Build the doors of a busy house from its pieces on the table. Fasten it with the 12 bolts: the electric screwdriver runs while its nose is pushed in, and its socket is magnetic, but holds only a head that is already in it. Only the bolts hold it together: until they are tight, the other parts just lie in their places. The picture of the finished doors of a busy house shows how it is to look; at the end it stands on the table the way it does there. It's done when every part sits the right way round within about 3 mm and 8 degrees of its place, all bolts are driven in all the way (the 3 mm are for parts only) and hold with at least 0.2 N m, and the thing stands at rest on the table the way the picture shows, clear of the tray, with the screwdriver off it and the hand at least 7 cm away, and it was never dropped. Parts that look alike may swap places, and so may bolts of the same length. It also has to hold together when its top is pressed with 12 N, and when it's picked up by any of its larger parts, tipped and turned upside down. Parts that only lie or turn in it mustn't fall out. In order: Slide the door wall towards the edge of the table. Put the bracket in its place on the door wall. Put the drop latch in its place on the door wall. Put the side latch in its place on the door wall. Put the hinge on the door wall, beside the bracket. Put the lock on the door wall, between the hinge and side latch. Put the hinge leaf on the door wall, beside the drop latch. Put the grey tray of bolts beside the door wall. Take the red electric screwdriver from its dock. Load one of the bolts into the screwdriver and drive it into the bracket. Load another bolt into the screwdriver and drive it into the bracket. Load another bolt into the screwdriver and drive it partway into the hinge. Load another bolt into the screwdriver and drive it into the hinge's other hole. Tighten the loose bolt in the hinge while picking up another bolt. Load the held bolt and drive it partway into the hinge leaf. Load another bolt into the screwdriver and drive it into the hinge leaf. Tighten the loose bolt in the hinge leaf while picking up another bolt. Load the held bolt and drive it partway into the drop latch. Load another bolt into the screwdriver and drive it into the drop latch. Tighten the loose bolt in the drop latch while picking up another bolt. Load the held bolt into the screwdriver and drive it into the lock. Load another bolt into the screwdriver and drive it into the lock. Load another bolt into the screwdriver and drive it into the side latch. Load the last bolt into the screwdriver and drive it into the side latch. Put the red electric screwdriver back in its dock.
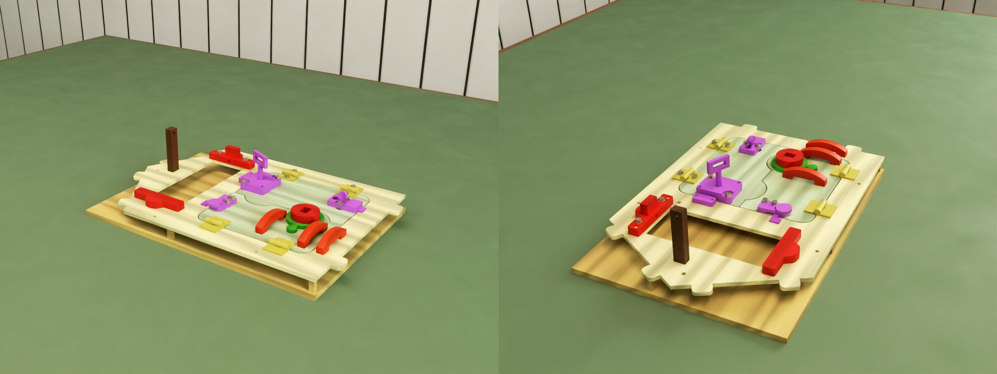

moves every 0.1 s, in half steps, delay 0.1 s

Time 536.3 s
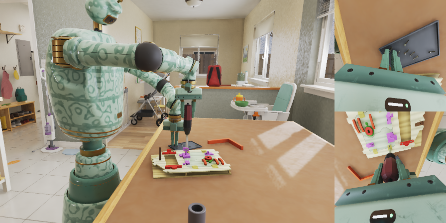C512 R525559489499600500401499489034e486496428 L511604519500600500598500482008e496533588

L499508498
L499508498
L500506500
hold
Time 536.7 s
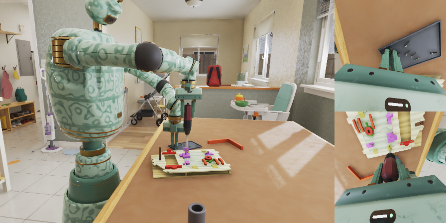C512 R525559489499600500401499489034e486496428 L511605519500600500598500481008e496534588

R499510498 L500500500500500500492
hold
hold
hold
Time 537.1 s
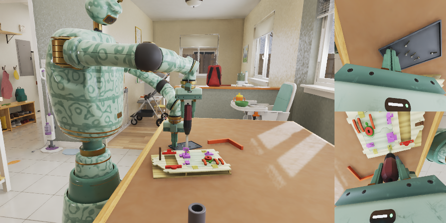C512 R525559489499600500401499489034e486496428 L511605519500600500598500481002e496534588

hold
hold
hold
hold
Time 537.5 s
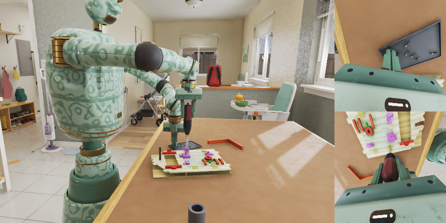C512 R525559489499600500401499489034e486496428 L511605519500600500598500481002e496534588

hold
hold
hold
L500494500
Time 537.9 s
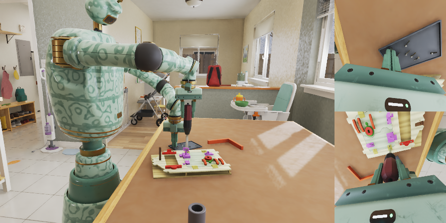C512 R525559489499600500401499489034e486496428 L511605519500600500598500481002e496534588

L500484500
L500468500
L500460500
L502466499
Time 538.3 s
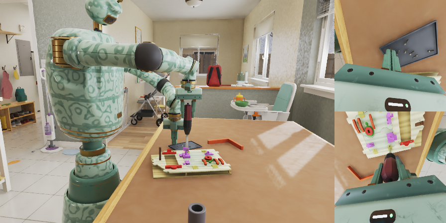C512 R525559489499600500401499489034e486496428 L511599519501600500598499481002e497531589

L501480497
L502490499
hold
L500500500
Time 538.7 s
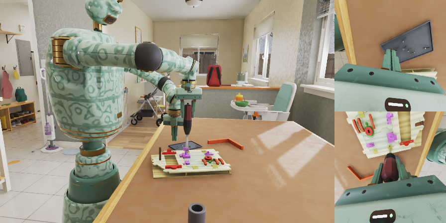C512 R525559489499600500401499489034e486496428 L511597519500600500598500481002e498530589

hold
hold
hold
hold
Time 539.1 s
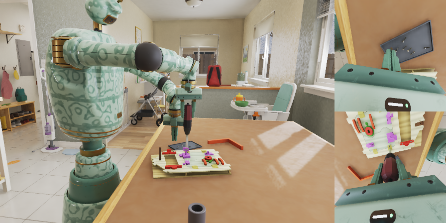C512 R525559489499600500401499489034e486496428 L511597519500600500598500481002e498530589

hold
hold
hold
L505494497498494501500
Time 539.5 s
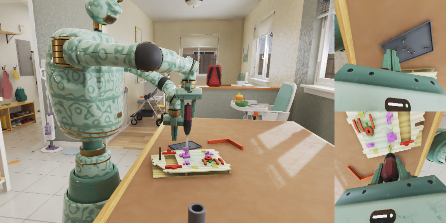C512 R525559489499600500401499489034e486496428 L511597519500600500598500481002e498530589

L509488492497486502500
L513484487491464508500
L516486484486440514500
L518490483481422518500
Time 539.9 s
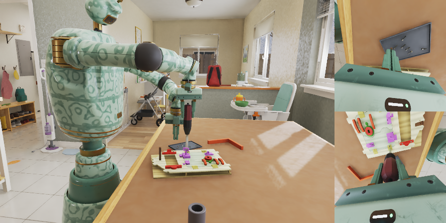C512 R525559489499600500401499489034e486496428 L513594517497600496600503499002e498529589

L517496482478414522500
L517498482481412525500
L518498481480412528500
L518498481482412531500
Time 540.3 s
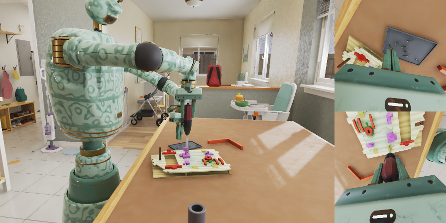C512 R525559489499600500401499489034e486496428 L517593513488597477580522555002e497530592

L518496483483412533500
L519494482483414536500
R497508499 L519496482484414537500
L519496482483416540500
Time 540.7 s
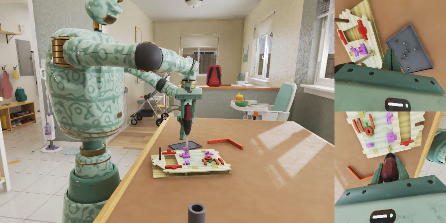C512 R525559489499600500401499489034e486496428 L521593510486590458525544586002e494533595

L518496481482416541500
L519494482481418544500
L520494484482420546500
L520494484482422548500
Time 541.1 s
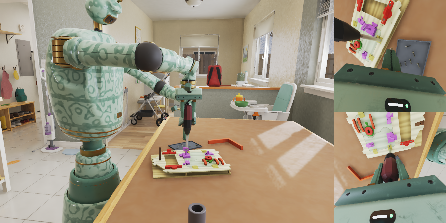C512 R525559489499600499401499489034e486496428 L525592506490580440459551575002e491536598

L522494483478422551500
L523496484478422553500
L524496486478424553500
L523496484477428552500
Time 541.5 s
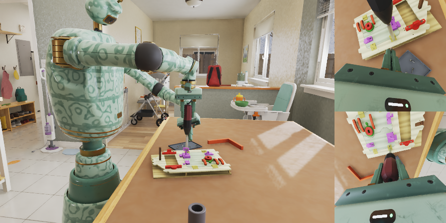C512 R525559489499600499401499489034e486496428 L530591502502567426408529524002e487540600

L522498483476432550500
L520504477479448541500
L516514470485466527500
L512524463492482513500
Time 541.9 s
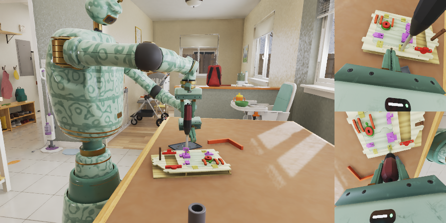C512 R525559489499600499401499489034e486496428 L534592497513558419401501485002e484544598

R499510498 L509528463498492504500
L505524472
L503520486
R497508499 L502518496
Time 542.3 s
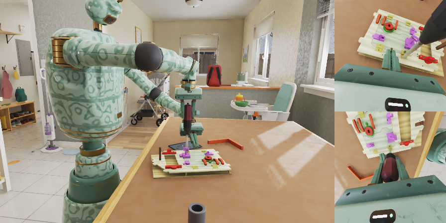C512 R525559489499600500401499489034e486496428 L535596492515557419402499481002e484547592

L502516499
L500514500
L498514501
R499510498
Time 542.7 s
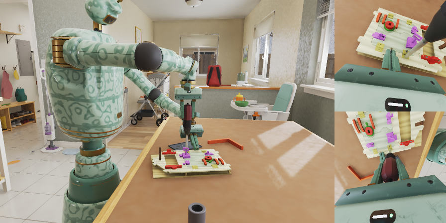C512 R524559489500600499401500489034e486496428 L536598492515556419402499481002e483548590

hold
hold
hold
hold
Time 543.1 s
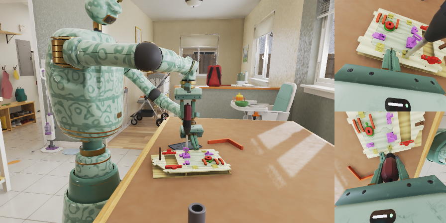C512 R524559489500600499401499489034e486496428 L536598492515556418402499481002e483548590

hold
hold
hold
hold
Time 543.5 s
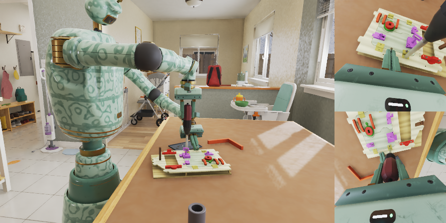C512 R524559489500600499401499489034e486496428 L536598492515556418402499481002e483548590

hold
hold
R499508498
R499504498
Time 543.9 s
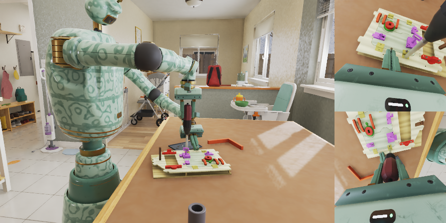C512 R524559489500600499401499489034e486496428 L536598492515556418402499481002e483548590

R499496498
R499488498
R499482498
R499476498
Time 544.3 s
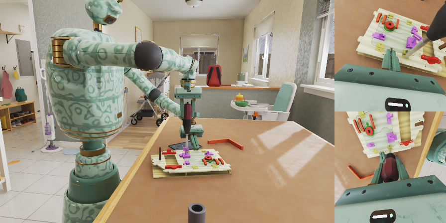C512 R524557489500600500401500489034e485496428 L536598492515556418402499481002e483548590

R499478496
R501490487
R504498481
R505502479
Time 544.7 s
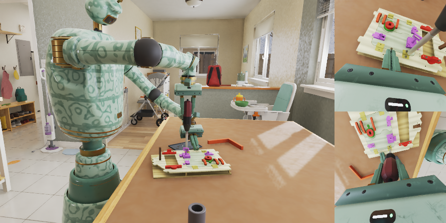C512 R524554487499600499401499489034e485493427 L536598492515556418402499481002e483548590

R503502486
R502500492
hold
hold
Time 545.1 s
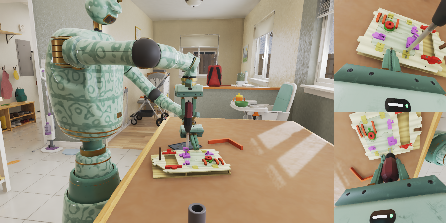C512 R525555484499600499401499489034e484494425 L536598492515556418402499481002e483548590

hold
hold
hold
hold
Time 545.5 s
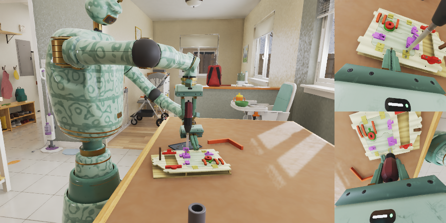C512 R525555484499600499401499489034e484494425 L536598492515556418402499481002e483548590

hold
hold
R500502500
R502506499
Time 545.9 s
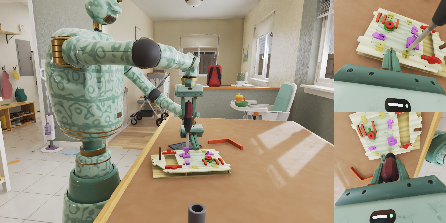C512 R525555484499600499401499489034e484494425 L536598492515556418402499481002e483548590

R502508499
R503506501
R503504501
hold
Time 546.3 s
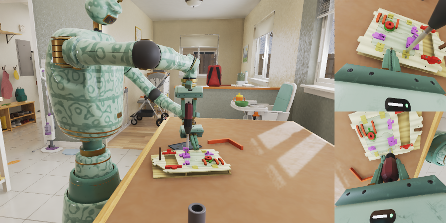C512 R525556484499600499401499489034e484495425 L536598492515556418402499481002e483548590

hold
hold
hold
hold
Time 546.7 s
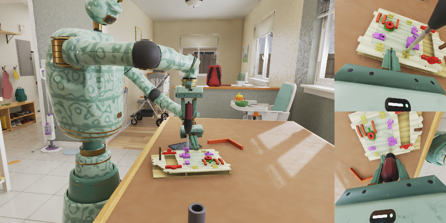C512 R525556484499600499401499489034e484495425 L536598492515556418402499481002e483548590

hold
hold
hold
R502504499
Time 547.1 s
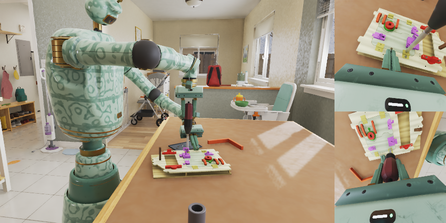C512 R525556484499600499401499489034e484495425 L536598492515556418402499481002e483548590

R502506499
hold
R502506499
R502508499
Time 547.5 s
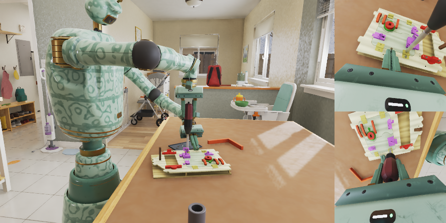C512 R525557484499600499401499489034e484495425 L536598492515556418402499481002e483548590

hold
hold
R499506498
hold
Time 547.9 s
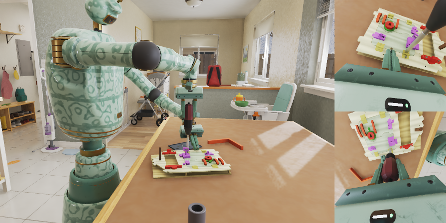C512 R525557484499600499401499489034e484496425 L536598492515556418402499481002e483548590

R501508497
R502508499
hold
hold
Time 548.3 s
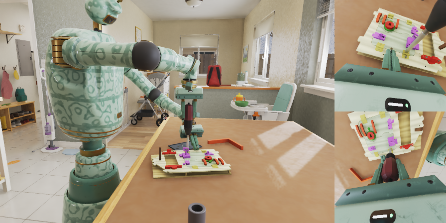C512 R525558484499600499401499489034e484496425 L536598492515556418402499481002e483548590

R501508497
hold
R499508498
R500508500
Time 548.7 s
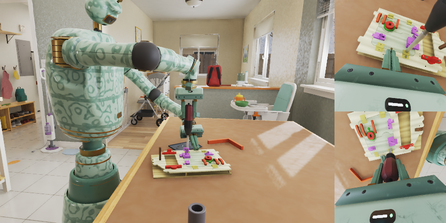C512 R525558484499600500401499489034e484496425 L536598492515556418402499481002e483548590

hold
R501508497
R501510497
hold
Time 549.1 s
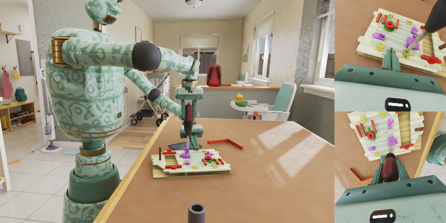C512 R525558484499600499401499489034e484496425 L536598492515556418402499481002e483548590

hold
hold
hold
hold
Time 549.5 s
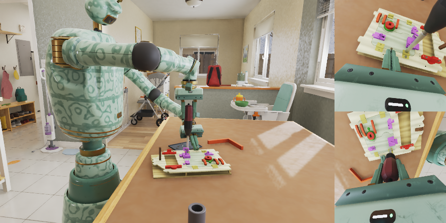C512 R525558484499600499401499489034e484496425 L536598492515556418402499481002e483548590

hold
hold
hold
hold
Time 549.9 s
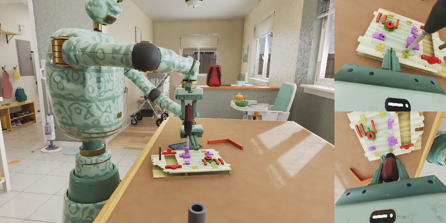C512 R525558484499600499401499489034e484496425 L536598492515556418402499481002e483548590

hold
hold
R501510497
hold
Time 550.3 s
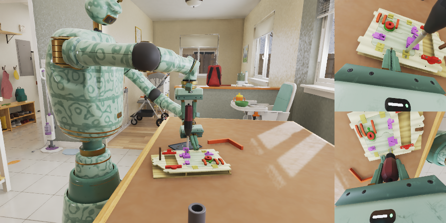C512 R525559484499600499401499488034e484497425 L536598492515556418402499481002e483548590

hold
hold
hold
hold
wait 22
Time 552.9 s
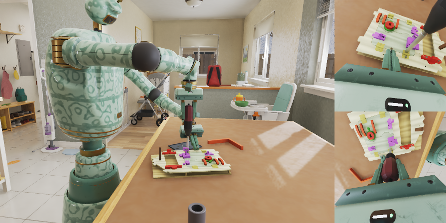C512 R525559484499600500401499489034e484497425 L536598492515556418402499481002e483548590

hold
hold
hold
hold
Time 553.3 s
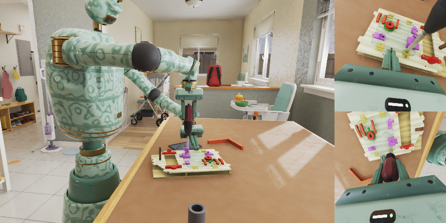C512 R525559484499600500401499489034e484497425 L536598492515556418402499481002e483548590

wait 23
R502506499
R501502497
R499492498
R499482498
R501464497
